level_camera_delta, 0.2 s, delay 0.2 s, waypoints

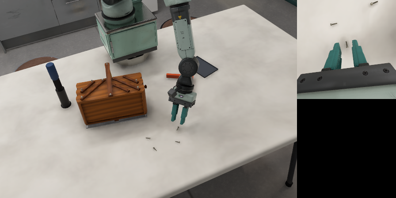R 52 870 749, -21 89 -39, -88 0 47, 28. Camera 920, -5 70 71, 100 8 0

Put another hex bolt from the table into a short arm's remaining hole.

R500499499454502525500
